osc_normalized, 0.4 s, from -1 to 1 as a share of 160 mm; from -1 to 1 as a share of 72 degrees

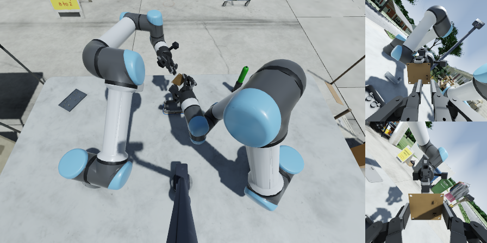R 438 -1 235, 96 25 -14, 28 -66 70, 61. L 510 41 243, -94 -34 5, -21 67 71, 17. Camera -96 -1 845, 46 -1 -89, -2 -100 0

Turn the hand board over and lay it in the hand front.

[0.000, -0.001, 0.000, 0.000, 0.000, 0.000, -0.20, -0.034, -0.011, -0.001, 0.003, 0.004, -0.004, 0.60]
